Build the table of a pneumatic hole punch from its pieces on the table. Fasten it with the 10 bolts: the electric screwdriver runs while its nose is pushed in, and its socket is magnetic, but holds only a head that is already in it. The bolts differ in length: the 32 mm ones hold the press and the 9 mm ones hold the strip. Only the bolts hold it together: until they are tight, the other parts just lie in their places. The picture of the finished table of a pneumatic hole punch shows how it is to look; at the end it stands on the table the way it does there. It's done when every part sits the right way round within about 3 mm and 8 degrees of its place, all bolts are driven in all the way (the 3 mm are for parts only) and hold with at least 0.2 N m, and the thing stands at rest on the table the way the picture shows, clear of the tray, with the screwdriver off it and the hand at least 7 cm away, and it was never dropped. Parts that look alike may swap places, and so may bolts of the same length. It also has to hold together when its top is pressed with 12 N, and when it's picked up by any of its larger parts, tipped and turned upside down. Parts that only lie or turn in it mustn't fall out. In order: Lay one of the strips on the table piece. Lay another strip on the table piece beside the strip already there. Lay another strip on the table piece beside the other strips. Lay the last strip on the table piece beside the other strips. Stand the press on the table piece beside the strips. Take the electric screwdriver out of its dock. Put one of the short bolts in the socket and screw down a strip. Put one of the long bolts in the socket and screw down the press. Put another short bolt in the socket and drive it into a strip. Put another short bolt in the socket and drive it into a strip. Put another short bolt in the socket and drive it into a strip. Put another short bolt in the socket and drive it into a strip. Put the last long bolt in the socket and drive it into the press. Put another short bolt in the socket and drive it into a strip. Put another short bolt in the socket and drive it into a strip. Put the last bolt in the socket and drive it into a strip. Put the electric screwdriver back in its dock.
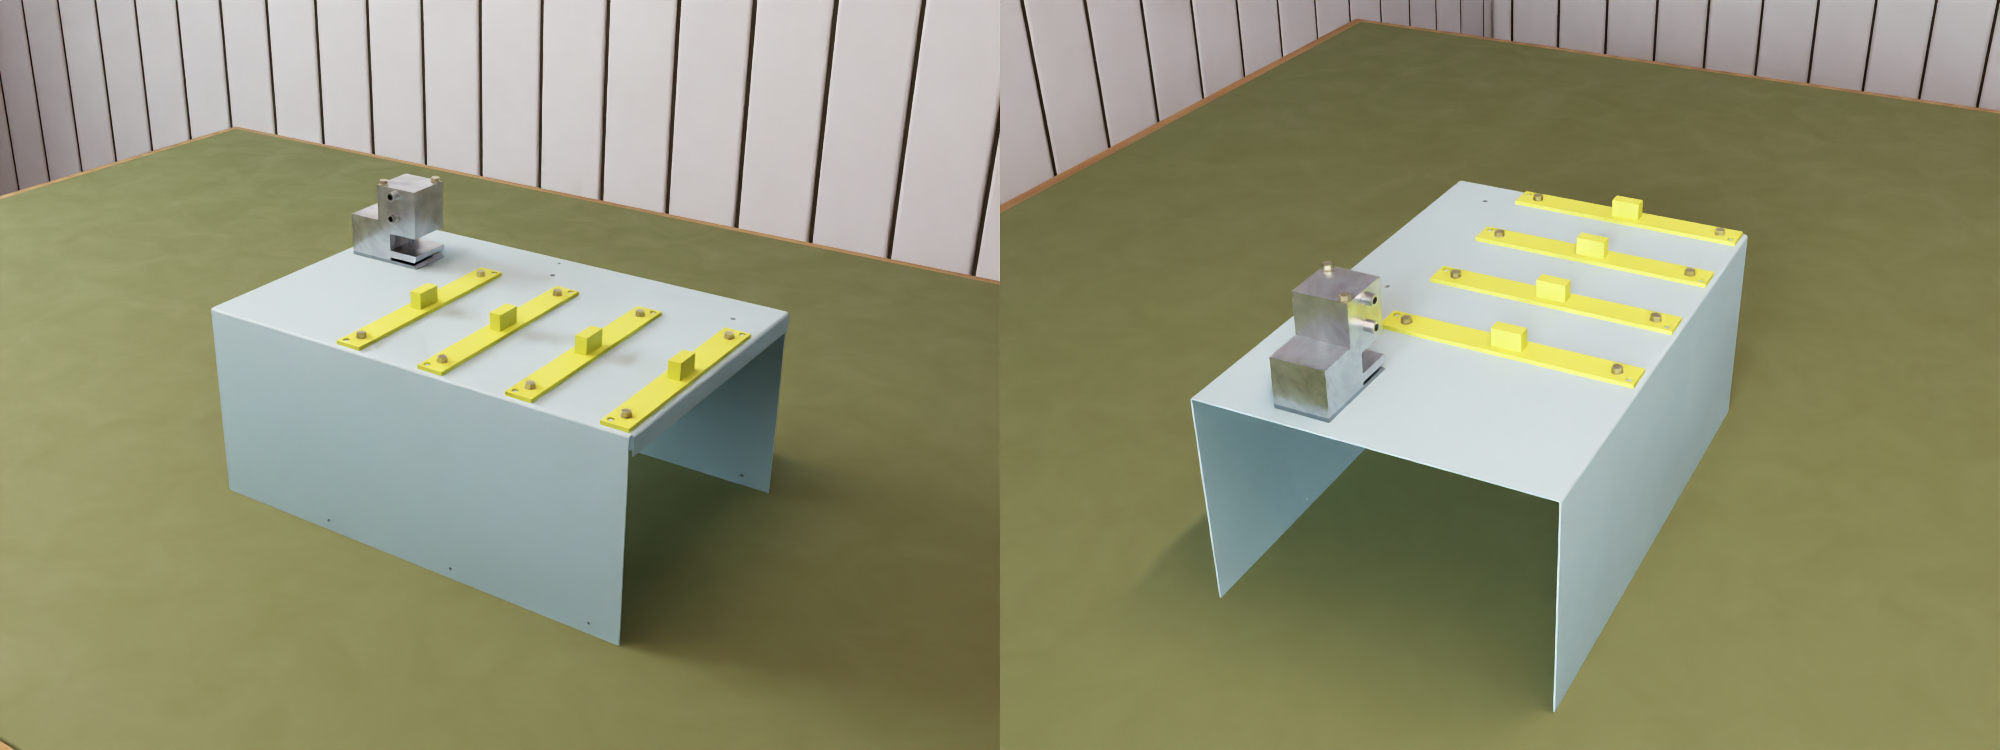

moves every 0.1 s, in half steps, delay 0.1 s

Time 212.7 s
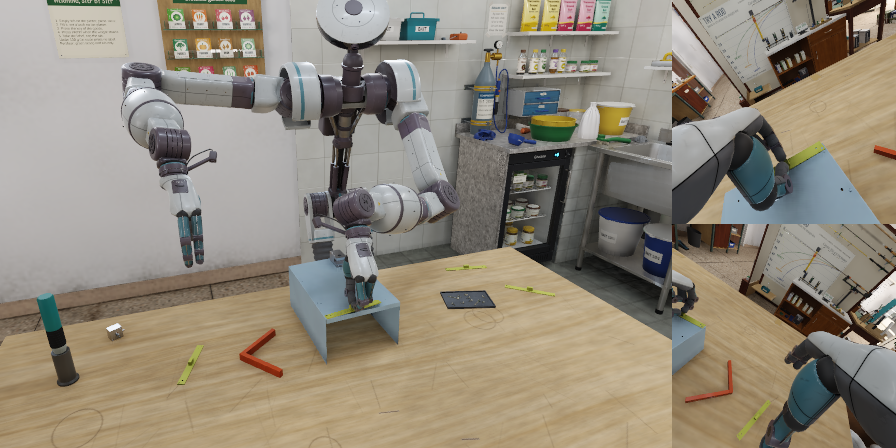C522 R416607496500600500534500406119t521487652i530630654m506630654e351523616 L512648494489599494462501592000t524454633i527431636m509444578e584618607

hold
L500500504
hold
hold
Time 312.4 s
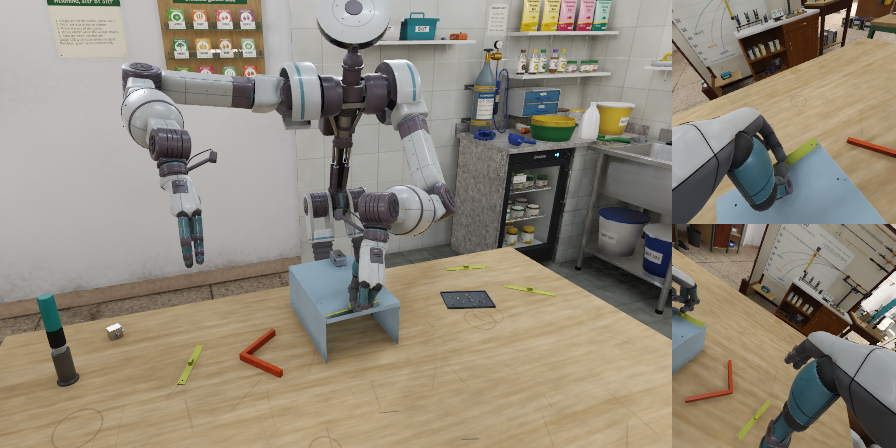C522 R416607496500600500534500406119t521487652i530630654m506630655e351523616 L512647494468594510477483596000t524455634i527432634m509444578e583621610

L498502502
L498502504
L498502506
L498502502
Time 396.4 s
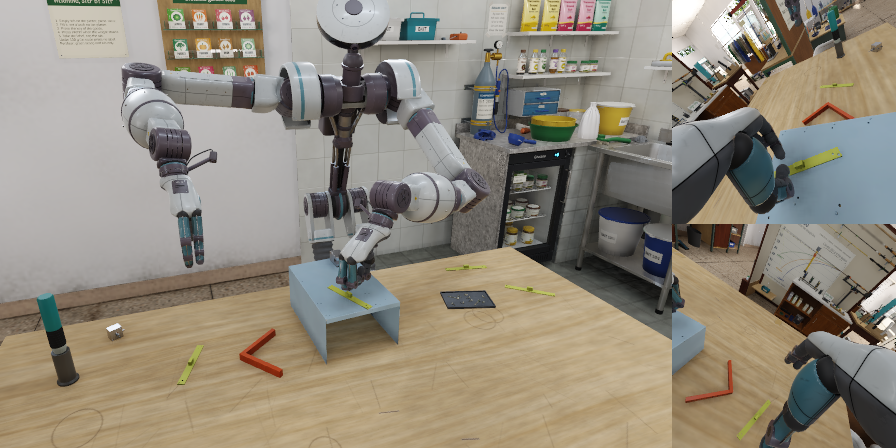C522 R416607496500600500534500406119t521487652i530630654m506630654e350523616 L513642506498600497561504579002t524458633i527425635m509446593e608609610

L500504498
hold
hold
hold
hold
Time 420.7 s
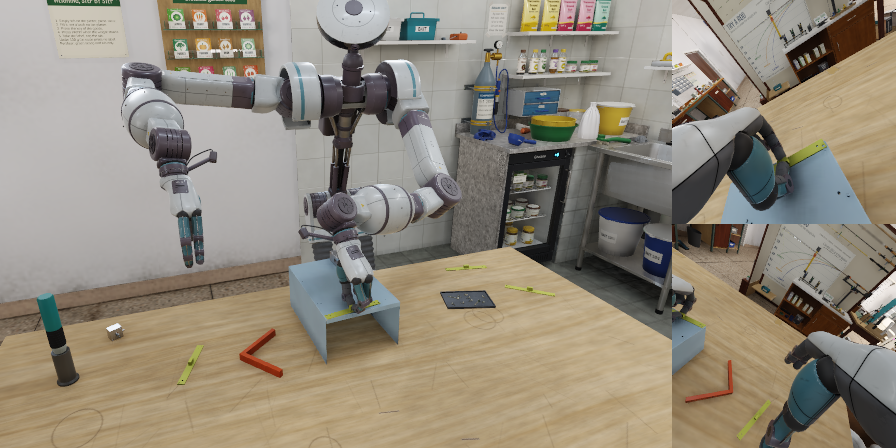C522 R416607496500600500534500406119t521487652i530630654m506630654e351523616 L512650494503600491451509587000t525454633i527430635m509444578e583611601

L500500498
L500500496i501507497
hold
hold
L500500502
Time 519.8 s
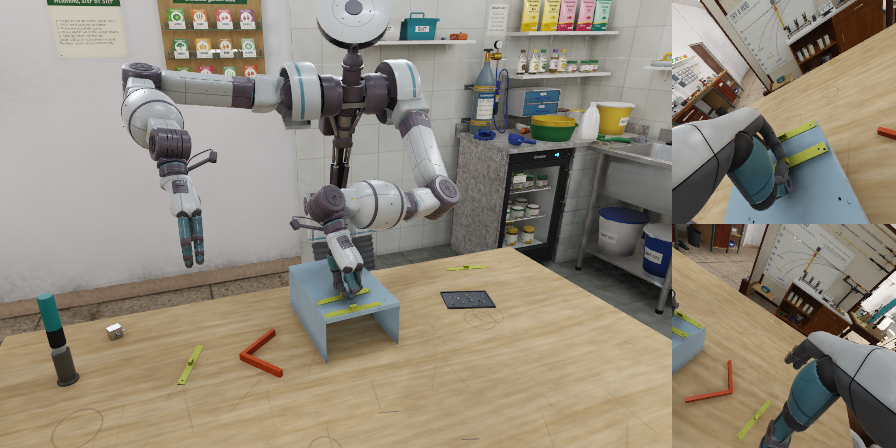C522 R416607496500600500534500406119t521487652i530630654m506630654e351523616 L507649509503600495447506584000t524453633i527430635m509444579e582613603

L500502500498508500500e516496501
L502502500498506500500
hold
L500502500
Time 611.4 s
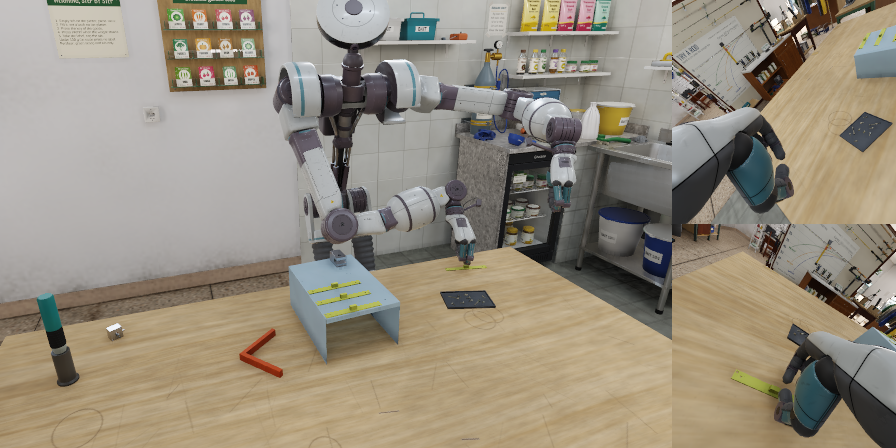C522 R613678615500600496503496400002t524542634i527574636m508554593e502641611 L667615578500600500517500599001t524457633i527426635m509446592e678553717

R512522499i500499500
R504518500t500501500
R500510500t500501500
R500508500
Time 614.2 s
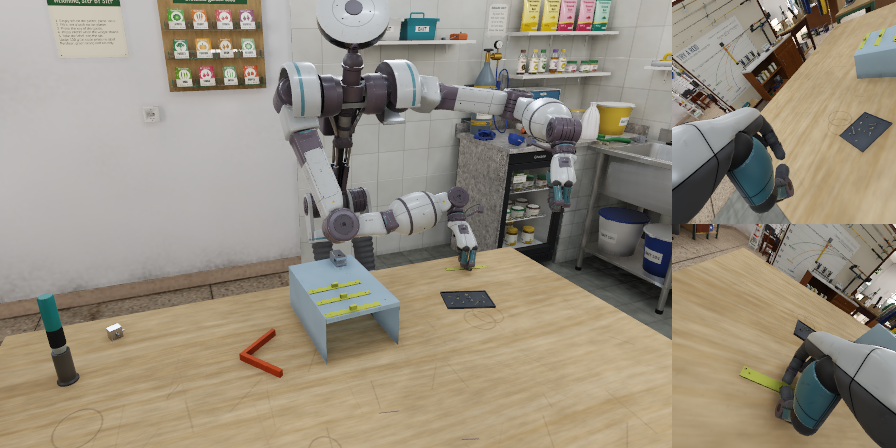C522 R614684615500600496502496400000t524546632i527570635m509554586e503641613 L667615578500600500517500599001t524457633i527426635m509446592e678553717

Rm500500496
Rm500500496
Rm500501497
hold
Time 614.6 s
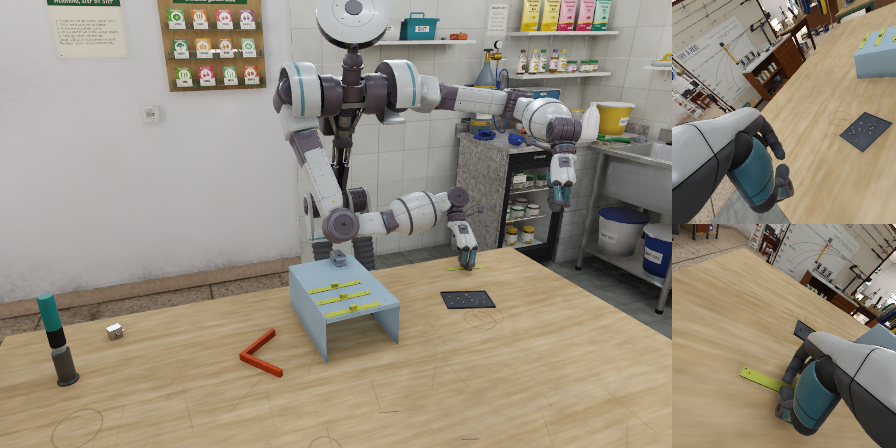C522 R614684615500600496502496400000t524546632i527570635m509554581e503641613 L667615578500600500517500599001t524457633i527426635m509446592e678553717

Rm500502499
hold
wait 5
Re471578741
hold
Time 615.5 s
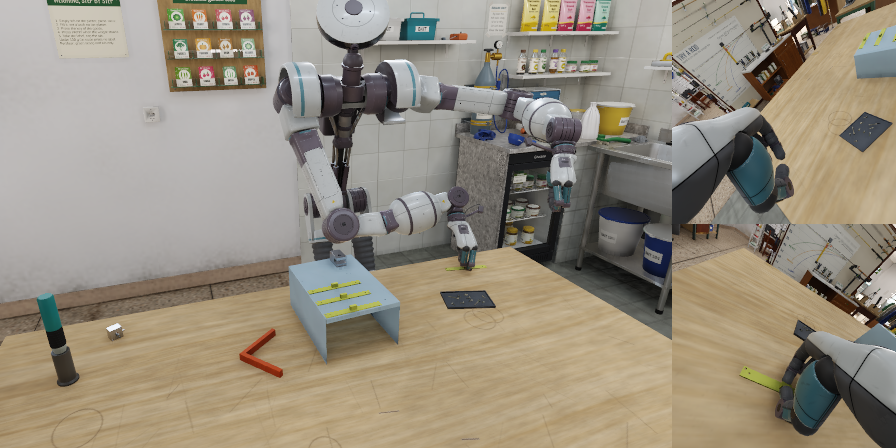C522 R615684614501600496502496400000t524546632i527570635m509556579e503641613 L667615578500600500517500599001t524457633i527426635m509446592e678553717

hold
hold
R490504495e493506520
R500496494e500496474
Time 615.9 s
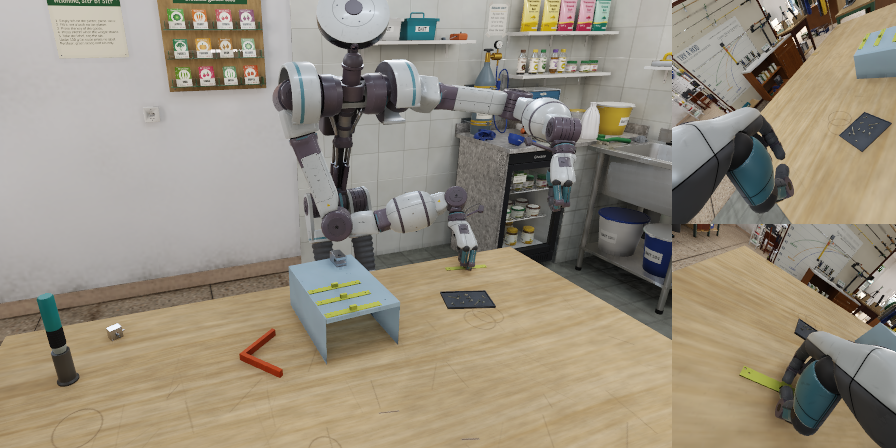C522 R615683615500600497502497400000t524546632i527570635m509556579e500651643 L667615579500600499517501599001t524457633i527426635m509446592e678553717

R500492494498500500500e502496470
R500486500e504494472
R500482502e504494472
R500482500e504492472
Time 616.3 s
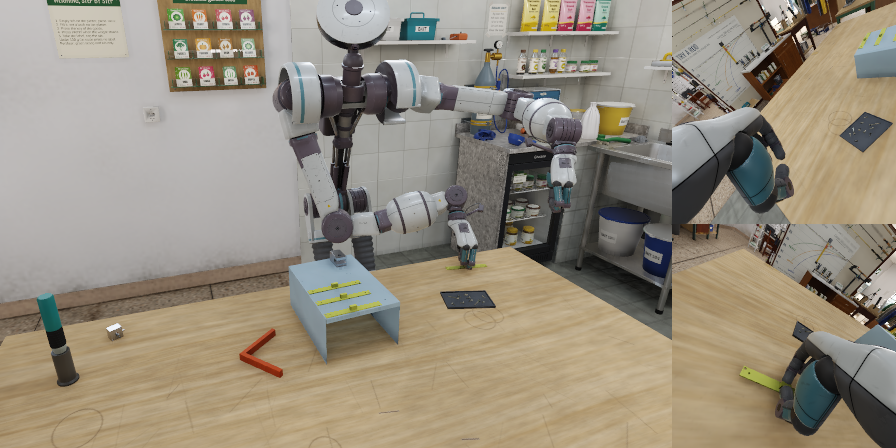C522 R614682614500600496502496400000t524546632i527570635m509556579e500650637 L667615578500600500517500599001t524457633i527426635m509446592e678554717

R498492500e504492474
R498498498
hold
R502500502
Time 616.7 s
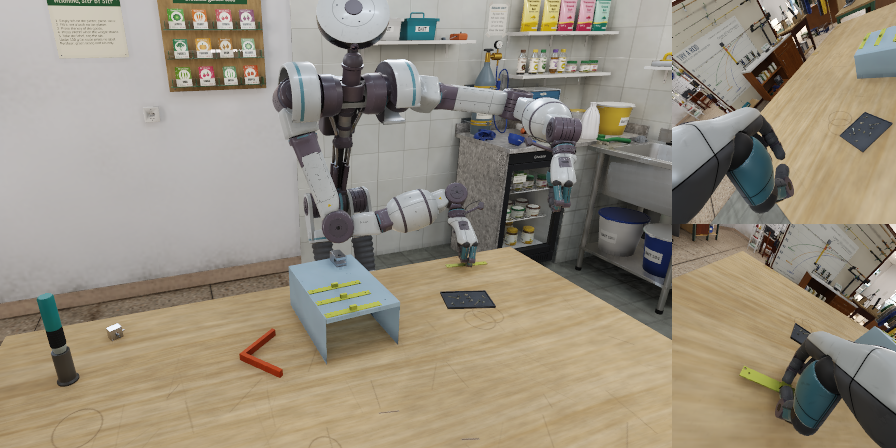C522 R614680614500600496502496400000t524546632i527570635m509556579e501649633 L667615578500600500517500599001t524457633i527426635m509446592e678553717

R502498502
hold
hold
hold
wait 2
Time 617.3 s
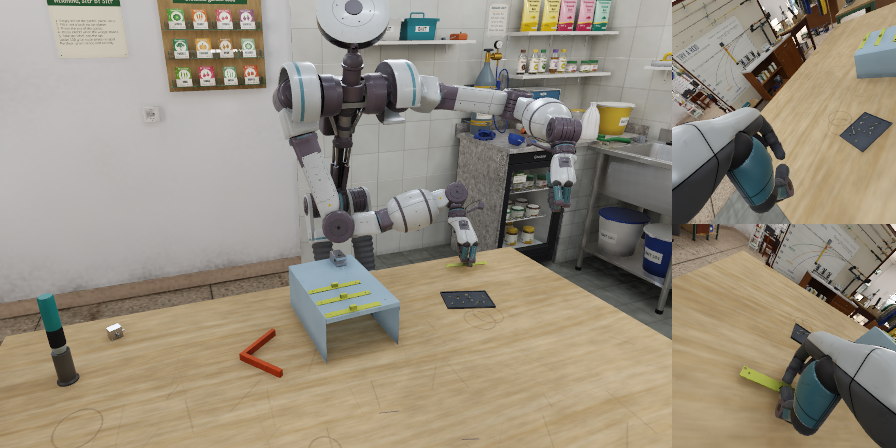C522 R614680614500600496502496400000t524546632i527570635m509556579e501649633 L667615578500600500517500599001t524457633i527426635m509446592e678553717

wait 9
Re501498486
R500498500e501494478
R500494498e502492472
R498486498e504492472
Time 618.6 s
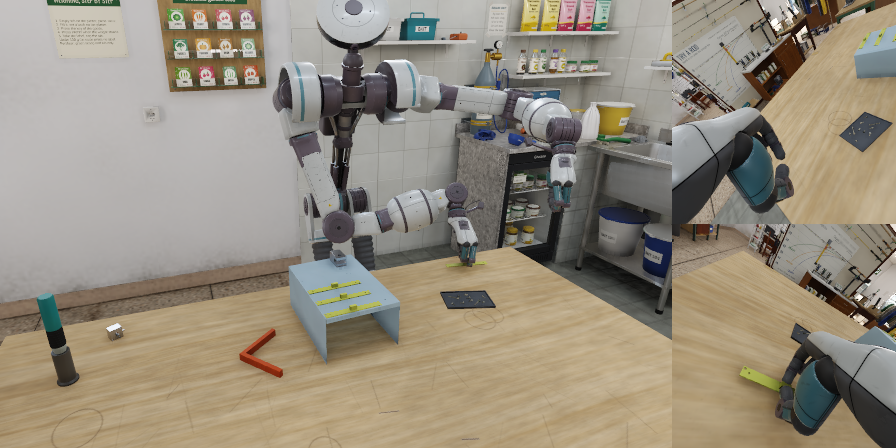C522 R614680615500600496503496400000t524546632i527570635m509556579e501649631 L667615579500600500517500599001t524457633i527426635m509446592e678554717

R494478498e502490464
R490466493500498500500e501484450
R485454487e500476430
R477450485e497468416
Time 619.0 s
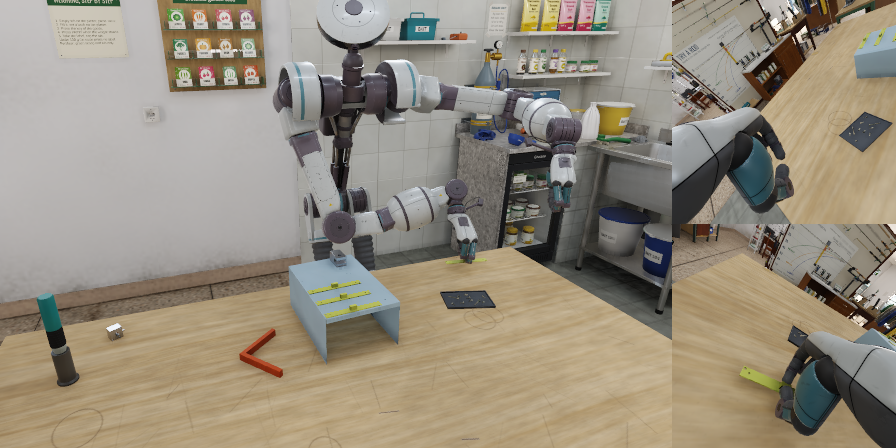C522 R614675614501600496503495400000t524546632i527570635m509556579e501646623 L667615578500600500517500599001t524457633i527426635m509446592e678553717

R469450480502498502500e487482443
R461450476500496502500e470508498
R454458471e458528530
R448464467500498500500e455524521
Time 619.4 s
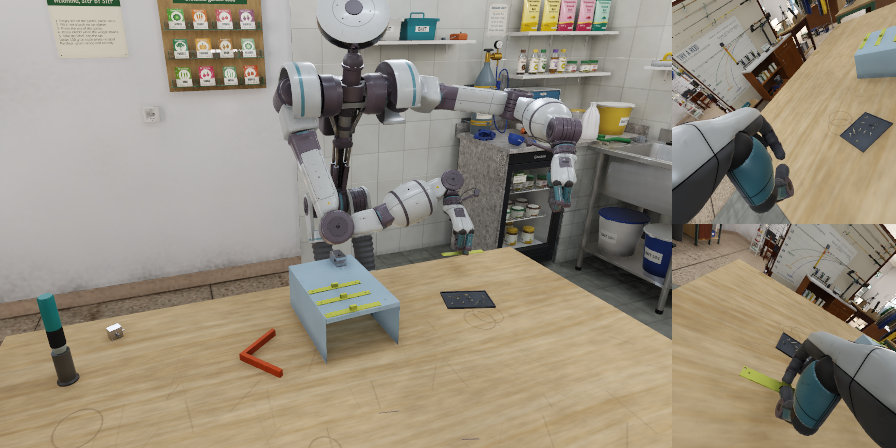C522 R608666610501600495505495400000t524546632i527570635m509556579e498643613 L667615578500600500517500599001t524457633i527426635m509446592e678553717

R444470463500496500500e452516505
R444474461e450514501
R442474462498498502500e450510497
R442476464498498502500
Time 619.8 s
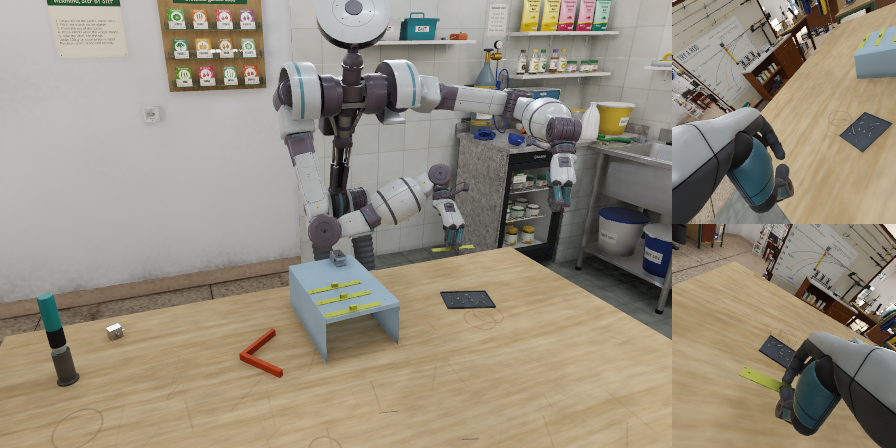C522 R597659603501600496507496400000t524546632i527570635m509556579e488648616 L667615579500600500517500599001t524457633i527426635m509446592e678553717

R442474464e449506489
R440476462498496500500
R440474462
R442472460498496500500
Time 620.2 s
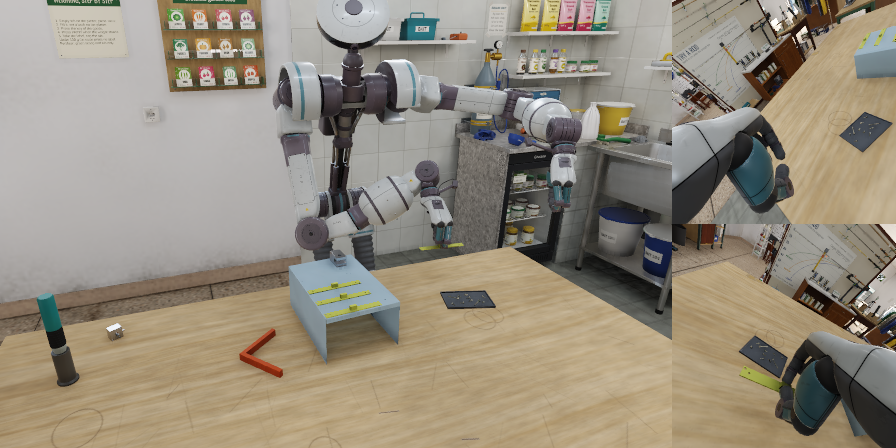C522 R585654596501600495509495401000t524546632i527570635m509556579e478649614 L667615579500600500517500599001t524457633i527426635m509446592e678553717

R442474460
R442474462500498502500
R442474464500498502500
R442474464498496502500
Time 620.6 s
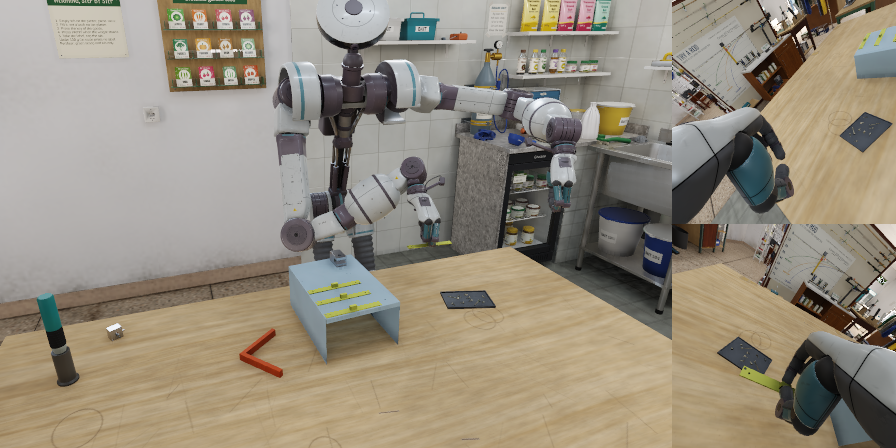C522 R572648587502600494512494401000t524546632i527570635m509556579e465648609 L667615578500600500517500599001t524457633i527426635m509446592e678553717

R442476464
R442474464500498500500e445486475
R444474465500498500500
R442472460500496500500
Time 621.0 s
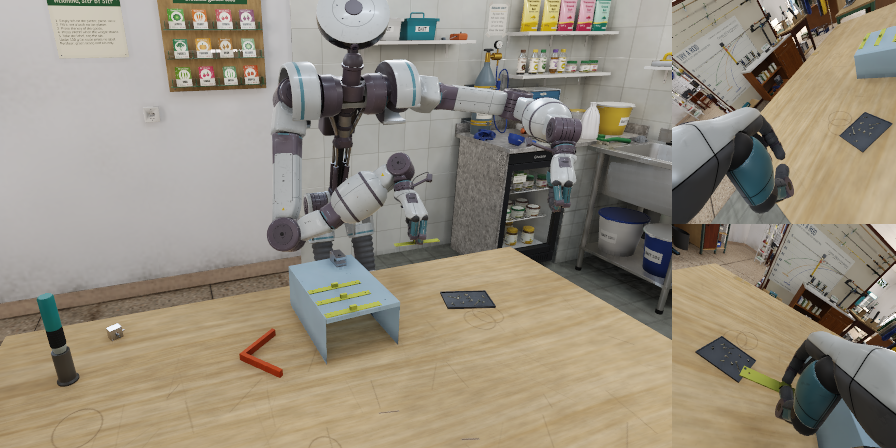C522 R562643581502600494513493401000t524546632i527570635m509556579e456646606 L667615578500600500517500599001t524457633i527426635m509446592e678553717

R442474462
R442474462498498500500
R444474465498498500500e443480481
R444476463498496502500
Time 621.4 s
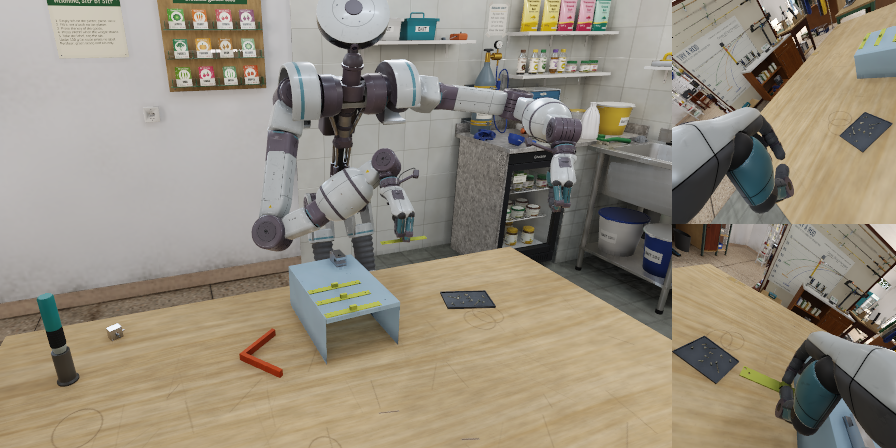C522 R549637572502600493516493402000t524546632i527570635m509556579e442642601 L667615578500600500517500599001t524457633i527426635m509446592e678553717

R442476460
R440478460500498500500
R438478462500498500500e432474490
R438480464498496500500t502507497
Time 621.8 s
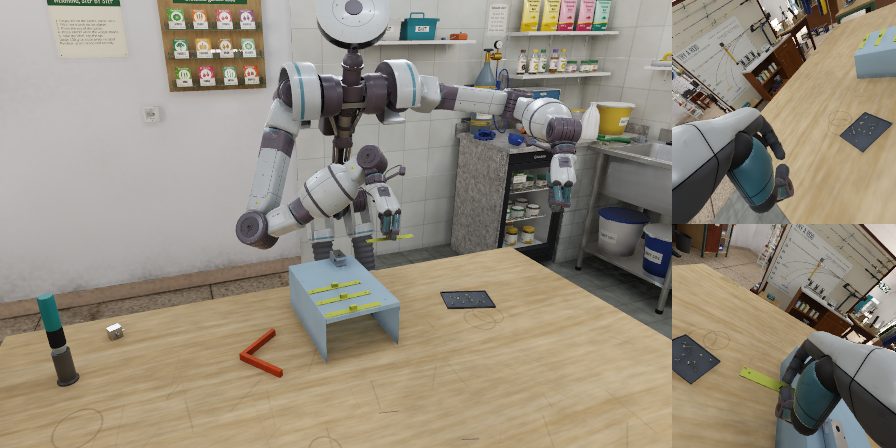C522 R538633565502600492518492402000t524546632i527570635m509556579e433639599 L667615578500600500517500599001t524457633i527426635m509446592e678553717

R440482462
R440488460500498500500
R440492458500498500500
R438496458498496500500e420464505
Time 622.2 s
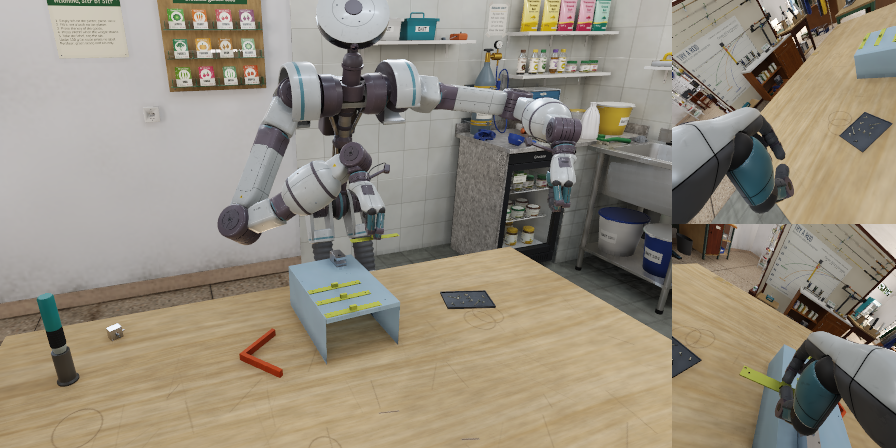C522 R526629558502600492520492402000t524546632i527570635m509556579e419633598 L667615578500600500517500599001t524457633i527426635m509446592e678553717

R436498460
R434500460500498500500
R436500460500498500500
R438502460498496500500e421452517
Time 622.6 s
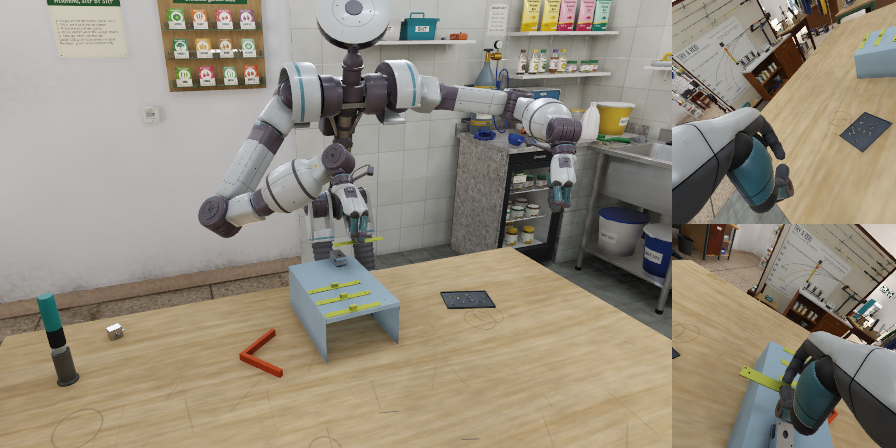C522 R514629550502600492522491403000t524546632i527570635m509556579e404626600 L667615578500600500517500599001t524457633i527426635m509446592e678553717

R440506462
R442512464498498498500
R448524469500498498500
R454532471
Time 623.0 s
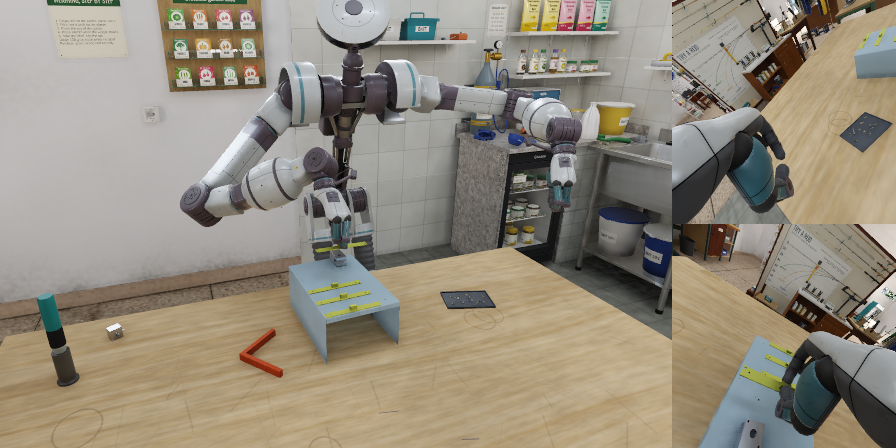C522 R502630542503600491524490403000t524546632i527570635m509556579e389617604 L667615578500600500517500599001t524457633i527426635m509446592e678553717

R463538476498498500500
R471542482498498500500
R483542489
R490536493
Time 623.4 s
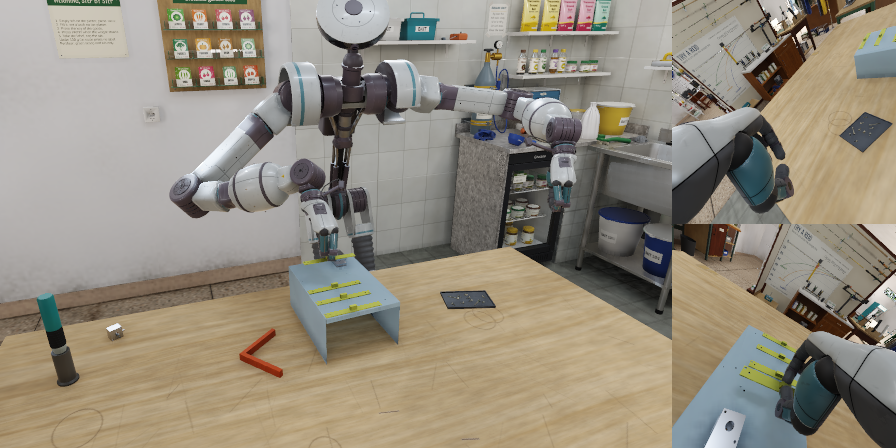C522 R494637537503600491525490404000t524546632i527570635m509556579e380612609 L667615578500600500517500599001t524457633i527426635m509446592e678553717

R496530498
R498520500
R500512498
R500504498
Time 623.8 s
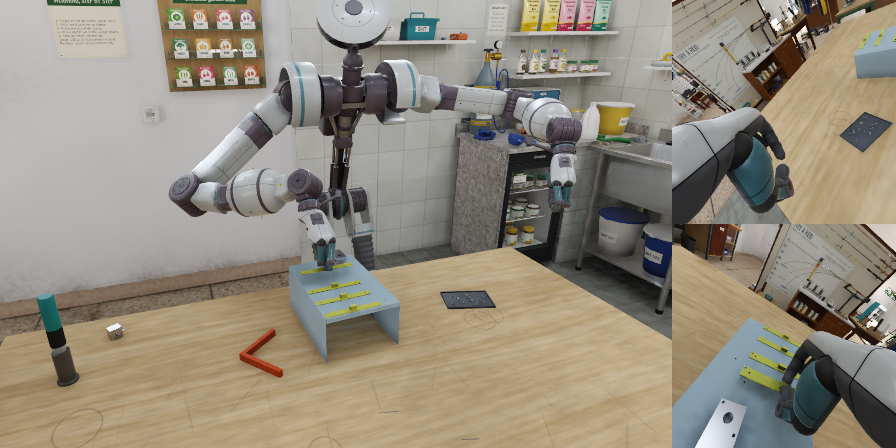C522 R492644536503600491525490404000t524546632i527570635m509556579e379612612 L667615578500600500517500599001t524457633i527426635m509446592e678553717

R500502500500498500500
hold
hold
hold
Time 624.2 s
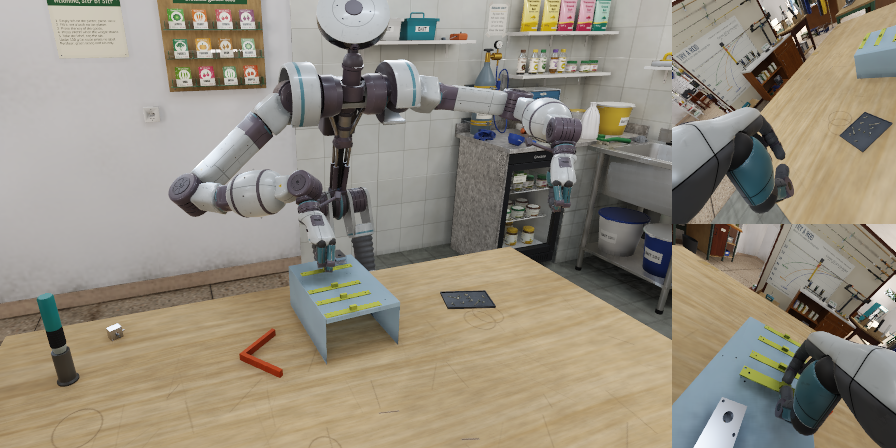C522 R492644536503599490526490404000t524546632i527570635m509556579e379612613 L667615578500600500517500599001t524457633i527426635m509446592e678553717

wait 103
Rt501507497
hold
hold
hold
hold
hold
hold
hold
hold
hold
hold
hold
hold
R500504498
R500506498
R500510500e496496502
R500514500
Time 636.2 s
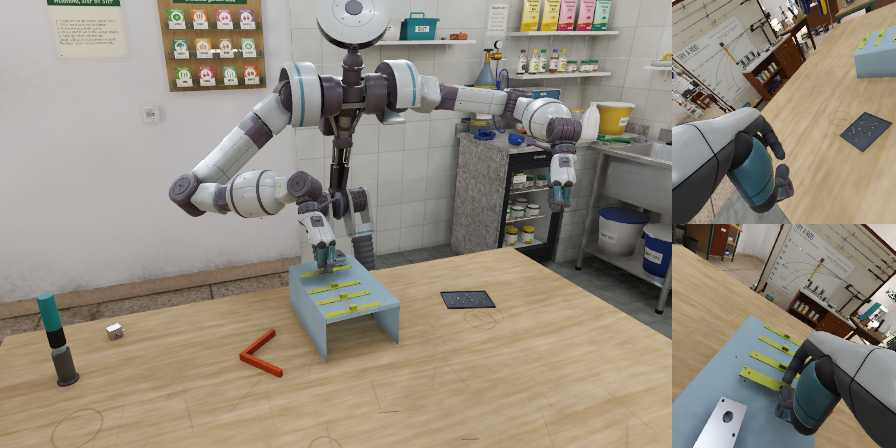C522 R492645536503599491526490404000t524546632i527570635m509556579e379612613 L667615578500600500517500599001t524457633i527426635m509446592e678553717

R498516500498498500500
R500518500
R498514500
R500510500
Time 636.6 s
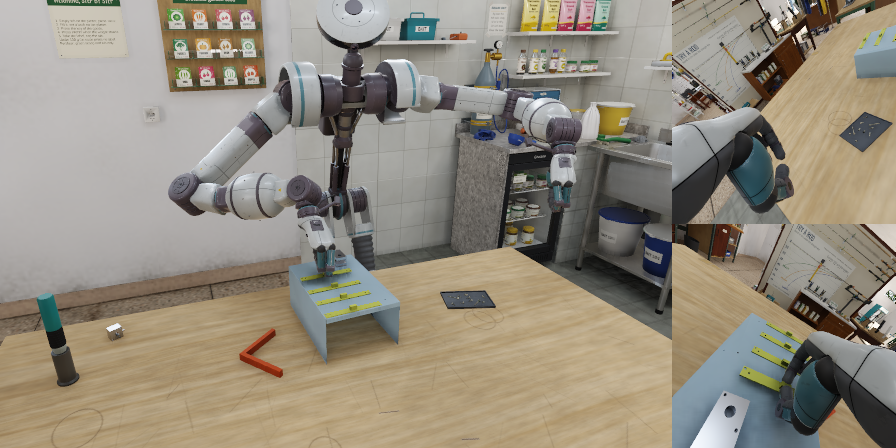C522 R492648536504599490527489404000t524546632i527570635m509556579e378612614 L667615578500600500517500599001t524457633i527426635m509446592e678553717

R500506500
hold
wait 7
R500502500
hold
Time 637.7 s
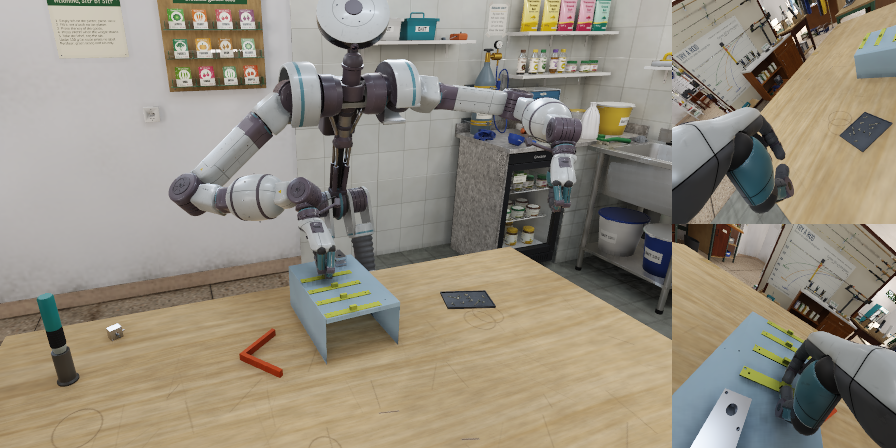C522 R492649536504599490527489404000t524546632i527570635m509556579e378612614 L667615578500600500517500599001t524457633i527426635m509446592e678553717

hold
hold
R500502500
hold
hold
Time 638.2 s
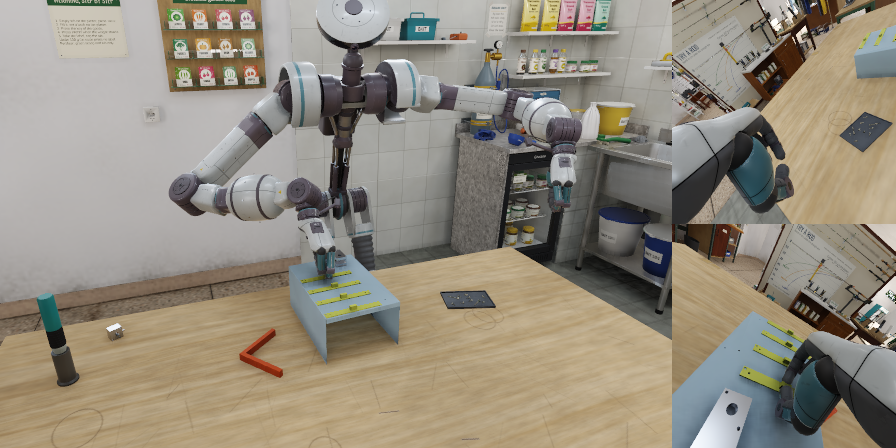C522 R492650536504599490527489404000t524546632i527570635m509556579e378612614 L667615578500600500517500599001t524457633i527426635m509446592e678553717

hold
hold
Re507516512
hold
hold
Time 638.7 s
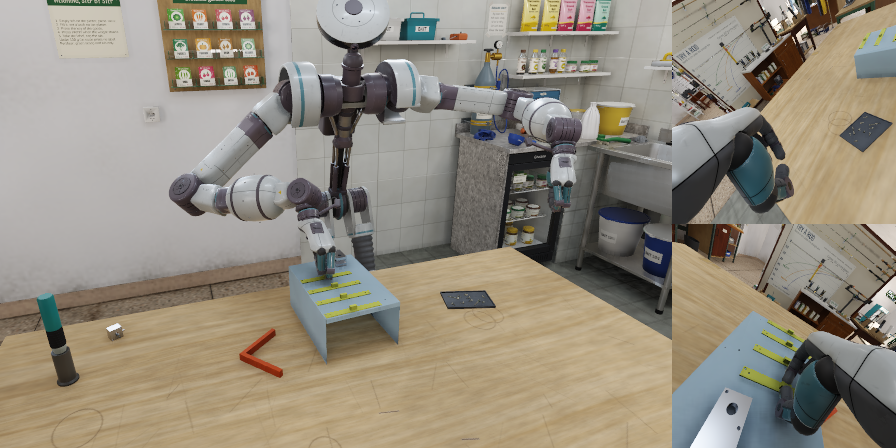C522 R492650535504599490527489404000t524546632i527570635m509556579e379613615 L667615578500600500517500599001t524457633i527426635m509446592e678553717

R500498498
R502500498
hold
R502502502
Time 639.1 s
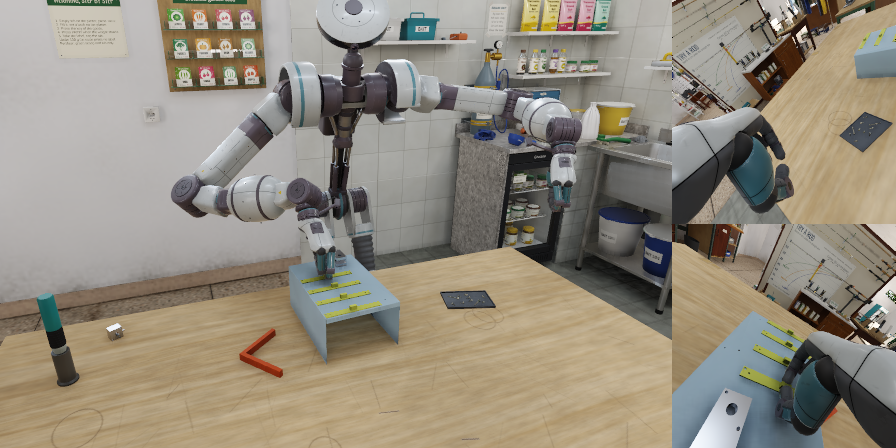C522 R492650535504599490527489404000t524546632i527570635m509556579e379614616 L667615578500600500517500599001t524457633i527426635m509446592e678553717

R500500504
hold
hold
R502500498
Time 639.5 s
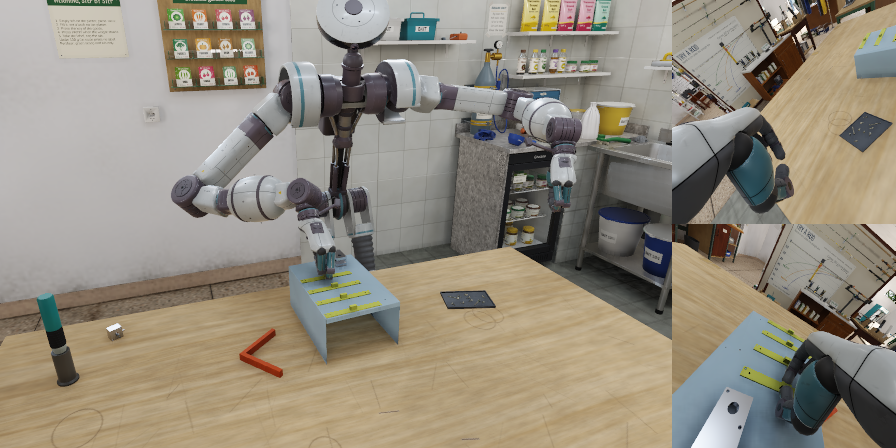C522 R492650536504599490527489404000t524547632i527570635m509556579e379614616 L667615578500600500517500599001t524457633i527426635m509446592e678553717

R502500496
R502500496
R500500498
R498502502
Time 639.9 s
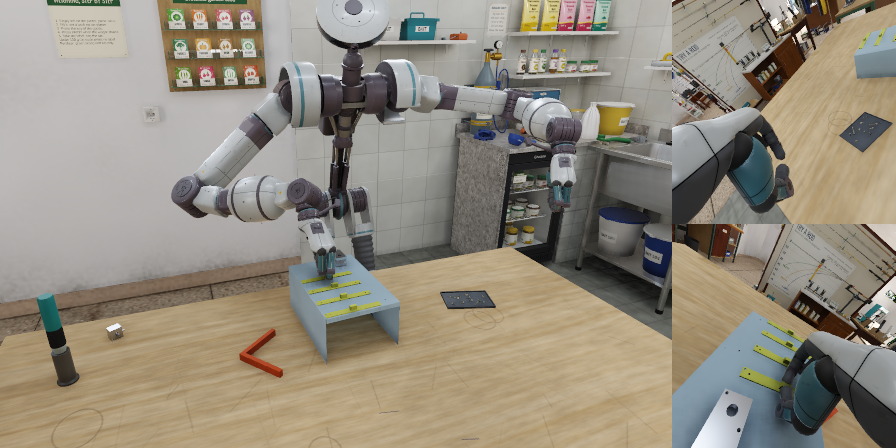C522 R492650535504599490527489404000t524547632i527570635m509556579e380615616 L667615578500600500517500599001t524457633i527426635m509446592e678553717

R496502504
hold
hold
R498500496
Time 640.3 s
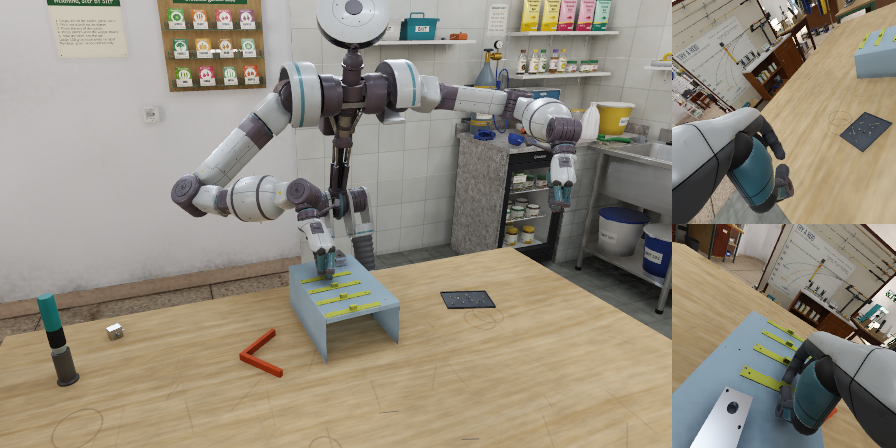C522 R492650536504599490527489404000t524547632i527570635m509556579e379614616 L667615579500600500517500599001t524457633i527426635m509446592e678553717

R498500494
hold
hold
R498500498i501494498
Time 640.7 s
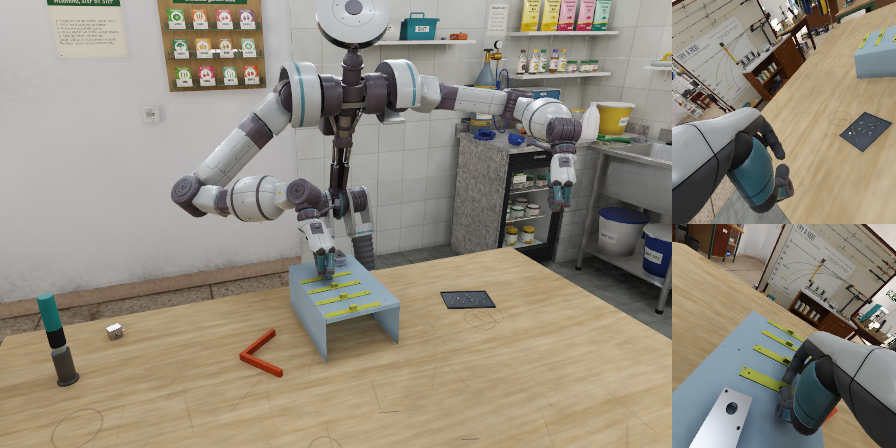C522 R492650535504599490527489404000t525546633i527569635m509556579e379614616 L667615579500600500517500599001t524457633i527426635m509446592e678553717

R500500502
hold
R500502500i501494497
hold
R500502498
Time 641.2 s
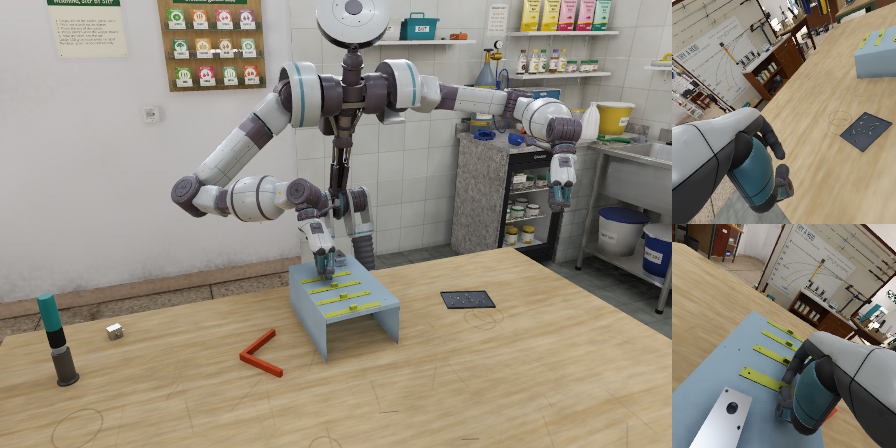C522 R492650536504599490527489404000t524546633i527569635m509556579e379614616 L667615578500600500517500599001t524457633i527426635m509446592e678553717

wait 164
Rt501506497
hold
hold
hold
hold
hold
hold
hold
hold
hold
hold
hold
hold
hold
hold
hold
hold
hold
hold
hold
hold
hold
hold
Rt501504498i501496498
Rt500501500i500499500
Rt500499500i500501500
hold
Rt500499500i500501500
Rt500499500i500502500
Rt500498500
hold
hold
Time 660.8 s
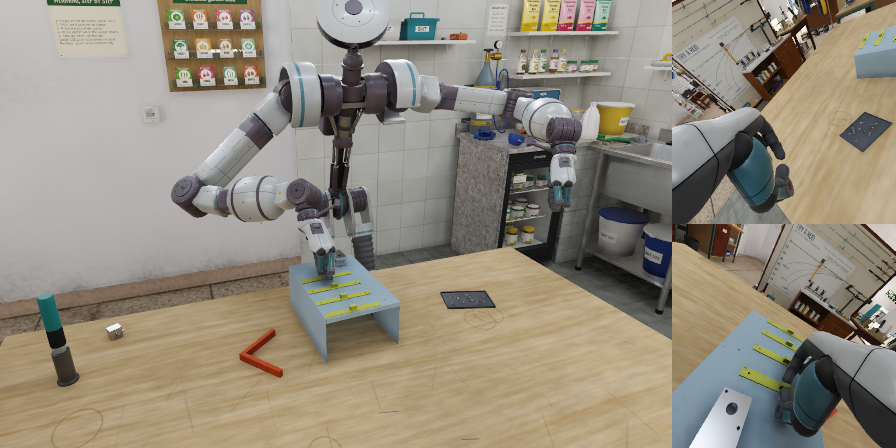C522 R492650535504599490527489404000t524544632i527572635m509556579e379614616 L667615578500600500517500599001t524457633i527426635m509446592e678553717

R502500502
hold
R500498502
R500494500
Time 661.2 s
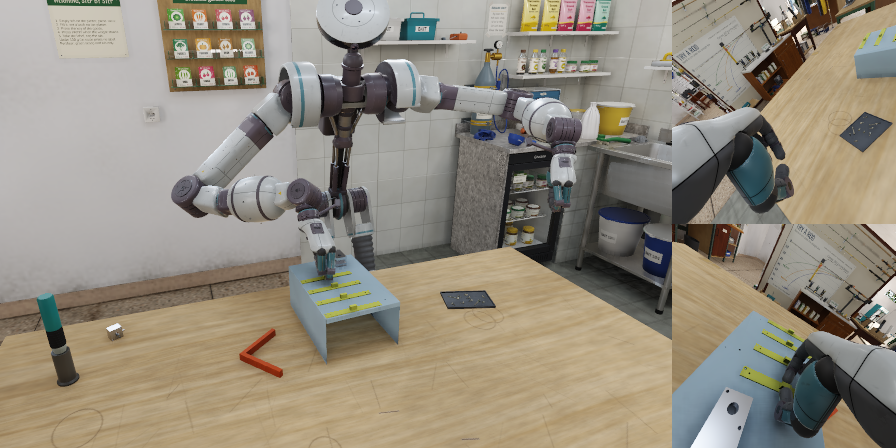C522 R492650536504599490527489404001t524543632i527572635m509556579e379615616 L667615578500600500517500599001t524457633i527426635m509446592e678553717

R500486500i499501500m500499502
R500476500t500501501m500499507
R500464500i500501500m500500507
R502454502m500500507
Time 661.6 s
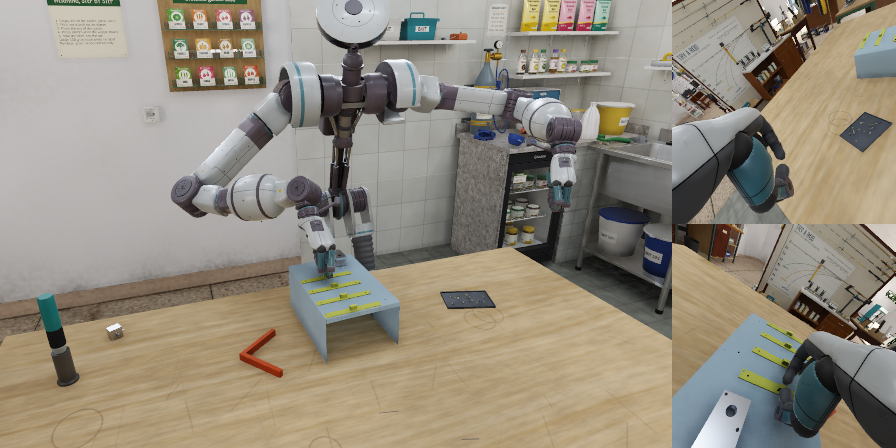C522 R492647536504599490527489404001t524543633i527573635m509555582e379614615 L667615578500600500517500599001t524457633i527426635m509446592e678553717

R502444502t500499500m500500507
R500442500t500499500m500499506
R500444498
R500454498
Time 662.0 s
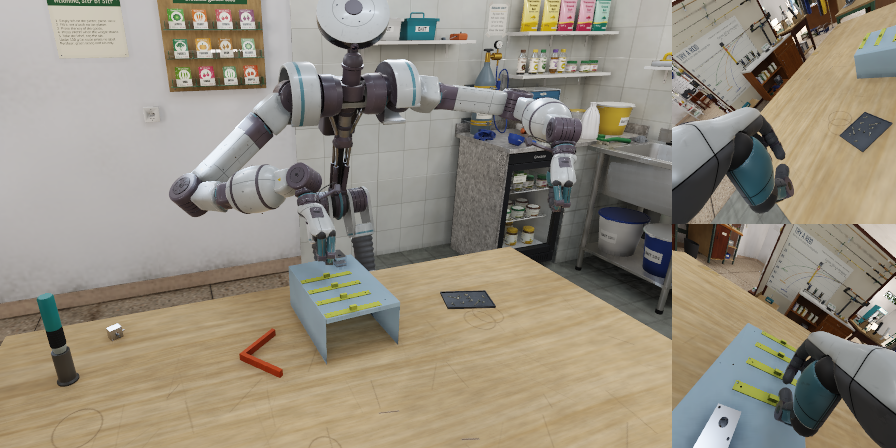C522 R492637536504599489527489404001t524543633i527573635m509555591e379612612 L667615578500600500517500599001t524457633i527426635m509446592e678553717

R500466500m500500501
R500478500
hold
R498496498
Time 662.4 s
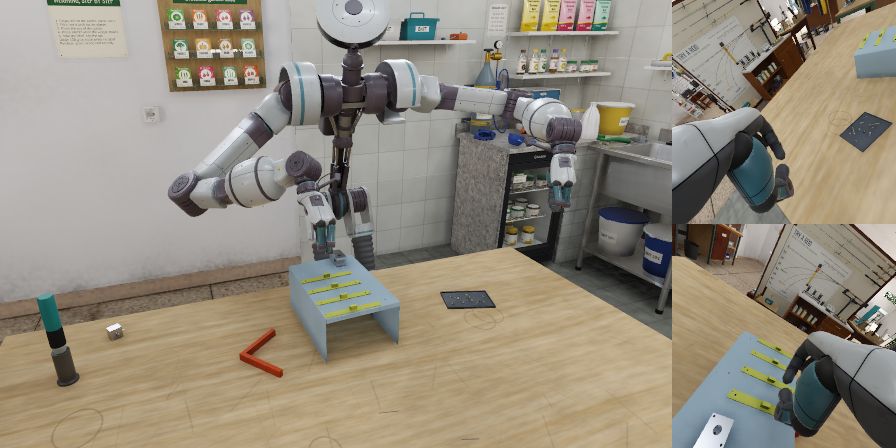C522 R492629536504599490527489404001t524543633i527573635m509554593e380610608 L667615578500600500517500599001t524457633i527426635m509446592e678553717

hold
hold
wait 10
B499500500
B493498500
